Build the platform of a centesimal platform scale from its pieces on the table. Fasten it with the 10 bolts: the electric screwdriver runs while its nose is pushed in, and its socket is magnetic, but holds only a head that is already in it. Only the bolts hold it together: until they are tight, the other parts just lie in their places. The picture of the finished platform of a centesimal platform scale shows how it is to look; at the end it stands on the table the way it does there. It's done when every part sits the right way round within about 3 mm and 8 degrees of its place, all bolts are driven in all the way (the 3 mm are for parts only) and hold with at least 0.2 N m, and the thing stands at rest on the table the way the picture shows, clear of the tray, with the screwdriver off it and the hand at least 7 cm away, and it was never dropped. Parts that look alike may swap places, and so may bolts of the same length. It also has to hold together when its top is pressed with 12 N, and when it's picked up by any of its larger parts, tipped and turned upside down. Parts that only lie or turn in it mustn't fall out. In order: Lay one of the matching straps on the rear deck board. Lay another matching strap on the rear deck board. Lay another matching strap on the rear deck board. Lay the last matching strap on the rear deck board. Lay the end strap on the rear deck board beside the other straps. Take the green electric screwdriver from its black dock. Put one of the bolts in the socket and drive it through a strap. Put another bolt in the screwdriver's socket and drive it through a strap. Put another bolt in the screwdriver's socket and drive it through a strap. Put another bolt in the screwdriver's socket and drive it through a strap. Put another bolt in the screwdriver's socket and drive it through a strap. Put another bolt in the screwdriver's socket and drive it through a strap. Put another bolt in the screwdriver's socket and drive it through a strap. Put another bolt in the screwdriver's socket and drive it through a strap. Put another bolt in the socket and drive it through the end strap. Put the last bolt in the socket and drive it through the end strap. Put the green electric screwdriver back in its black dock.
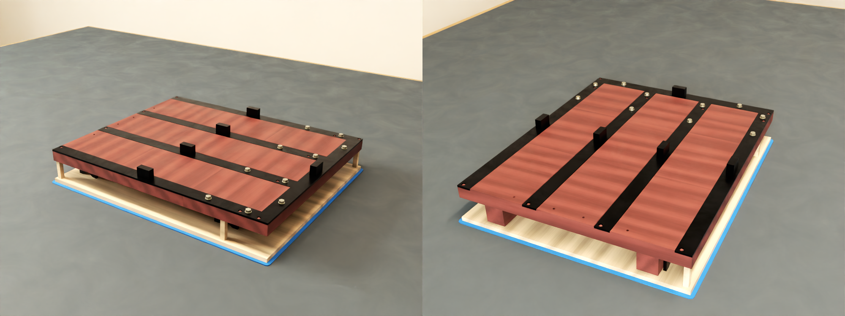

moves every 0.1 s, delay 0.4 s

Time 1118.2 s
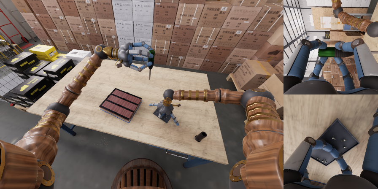C551 R547709362500600500434500425000t500493661i644500659m500508661r355500659e634597320 L511577379598501483487570430041t500532677i531501677m499471677r471499677e384624318 E500550

Ri495500504r505500503 Lt497480489
Lt497480489
Lt497480489
R500500499r502500502 Lt497480490
R500499499 Lt497480490
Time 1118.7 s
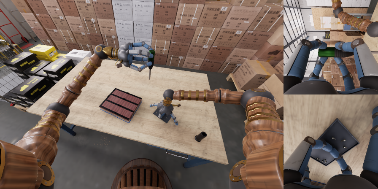C551 R547709362500600500434500425000t500492661i637500665m500508661r363500664e634597320 L511577379598501483487570430041t500532677i531501677m499471677r471499677e384624318 E500550

R500498499 Lt497480489
R500496499t500501500 Lt497480489
R500494499 Lt497480489
R500493499 Lt497480489
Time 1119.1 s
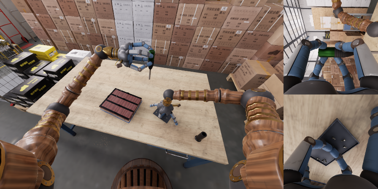C551 R547709362500600500434500425000t500492661i636500666m500508661r364500665e634597320 L511577379598501483487570430041t500532677i531501677m499471677r471499677e384624318 E500550

R500492499m500499499 Lt497480489
R500493499 Lt497480489
R499495499 Lt497480489
R499496499 Lt497480489
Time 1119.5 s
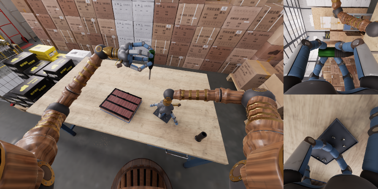C551 R547707362500600500434500425000t500492662i635500667m500508662r365500667e634596320 L511577379598501483487570430041t500532677i531501677m499471677r471499677e384624318 E500550

Lt497480489
R500499499 Lt497480490
Lt497480490
Lt497480489
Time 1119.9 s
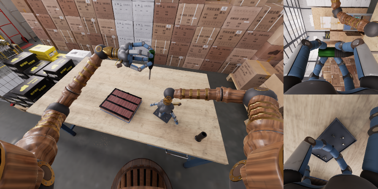C551 R547704362500600500434500425000t500493662i635500667m500508662r365500667e634595320 L511577379598501483487570430041t500532677i531501677m499471677r471499677e384624318 E500550

Lt497480489
Lt497480489
Lt497480489
Lt497480489
Lt497480489
Lt497480489
Lt497480489
Lt497480489
Lt497480490
Lt497480490
Lt497480489
Lt497480489
Lt497480489
Lt497480489
Lt497480489
Lt497480489
Lt497480489
Lt497480489
Lt497480489
Lt497480490
Lt497480490
Lt497480489
Lt497480489
Lt497480489
Lt497480489
Lt497480489
